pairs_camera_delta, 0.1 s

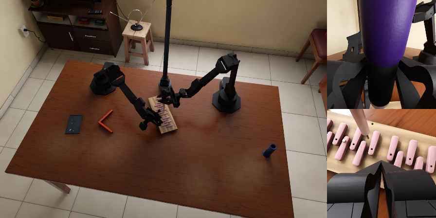R -22 62 1597, 46 15 88, 63 64 -44, 0. L -28 -63 1473, -97 19 -14, -24 -81 54, 29. Camera 1395, -1 -55 -83

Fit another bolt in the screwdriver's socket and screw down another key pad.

R: position x=+0 y=+0 z=+0 rotation rx=+0.0 ry=+0.0 rz=+0.1 | L: position x=-8 y=+11 z=-8 rotation rx=-0.1 ry=+0.1 rz=-0.8 grip=-10
